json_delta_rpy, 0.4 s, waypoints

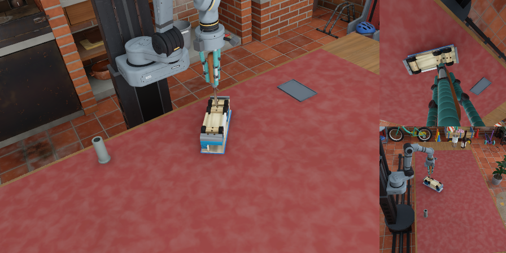R 440 140 213, 0 -1 -100, -98 18 0, 32. Base. Camera 1429 -386 906, -72 29 -63, 46 88 -13

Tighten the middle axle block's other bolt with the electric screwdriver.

{"arm": {"position": {"x": 1.7, "y": 0.5, "z": -4.3}, "rotation": {"roll": -0.1, "pitch": -0.8, "yaw": -0.1}, "grip": 0.00}, "base": {"forward": 0.0, "left": 0.2, "turn_left": 0.0}}
